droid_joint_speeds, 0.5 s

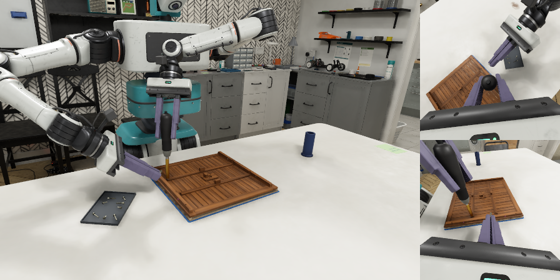R joints 63 71 -88 102 -46 47 -73, 419 -186 82, 7 80 -60, 97 -21 -16, 2. L joints 107 -1 -102 114 -109 69 -93, 361 -128 172, 39 -27 -88, -57 -82 0, 34. Torso joints 337. Base. Camera 1107 -431 457, -80 49 -35, 51 86 3

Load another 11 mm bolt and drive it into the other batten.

[-0.59, -0.28, 0.40, -0.29, 0.89, 0.15, -1.24, 1.00, 0.00, 0.00, 0.00, 0.00, 0.00, 0.00, 0.00, 1.00, 0.000, 0.000, 0.000, 0.000]
